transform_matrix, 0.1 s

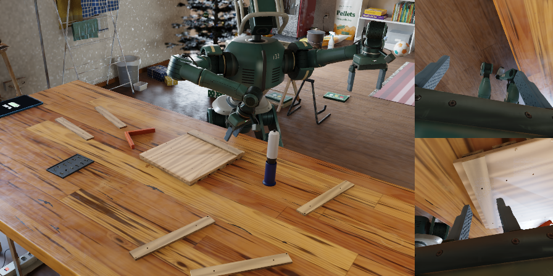R 398 -210 846, -36 -24 -90, 55 -83 0, 42. L 510 260 1059, -1 0 -100, 0 -100 0, 110. Base. Camera 1821 -656 1592, -87 21 -45, 23 97 2
right matrix: 0.753 0.554 -0.356 0.398 0.499 -0.832 -0.241 -0.210 -0.429 0.003 -0.903 0.846; gripper: 0.042
left matrix: 1.000 0.003 -0.006 0.510 0.003 -1.000 -0.004 0.260 -0.006 0.004 -1.000 1.059; gripper: 0.110
base: 0.000 0.000 0.000

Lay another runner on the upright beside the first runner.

right matrix: 0.753 0.553 -0.358 0.398 0.498 -0.833 -0.239 -0.210 -0.431 0.002 -0.903 0.853
left matrix: 1.000 0.003 -0.005 0.510 0.003 -1.000 -0.004 0.260 -0.005 0.004 -1.000 1.059
